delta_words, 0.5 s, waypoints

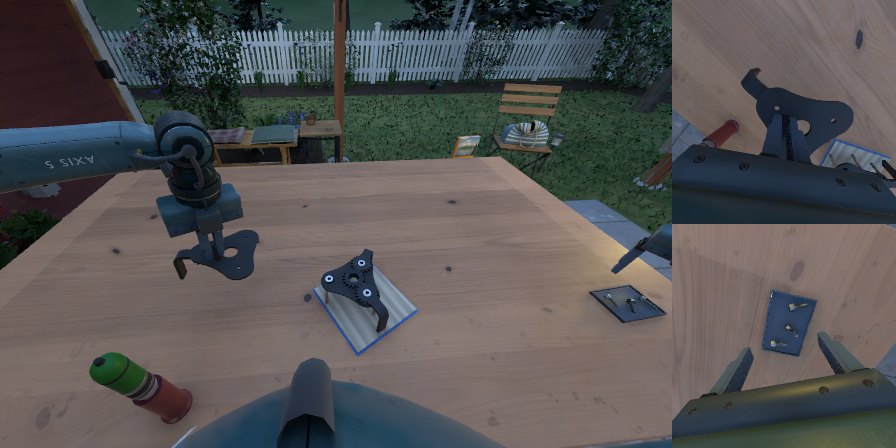R 665 425 296, 0 100 0, 58 0 -82, 90. L -230 330 304, -13 99 -4, 78 13 61, 8. Base. Head -5 41. Camera 501, 0 66 75, 100 0 0

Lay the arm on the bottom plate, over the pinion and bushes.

R right 0 L right 193 down 23 near 4 tipaway 2 cw 4 tipright 8 close 8 B500500500
